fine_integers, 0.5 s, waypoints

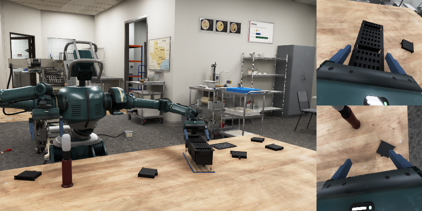R 444 -269 182, 26 0 -97, 0 -100 0, 110. L 591 459 121, 78 -36 -50, -42 -91 0, 102. Base. Camera 1757 -453 502, -86 49 -14, 49 87 2
44427,-26886,18245,-31142,-57,-4093,11000,59113,45925,12096,24922,-5468,14332,10194,0,0,0

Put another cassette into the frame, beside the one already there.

44408,-26892,18241,-31145,-57,-4089,11000,59122,44547,13917,24982,-6325,13450,10794,6,-6,0
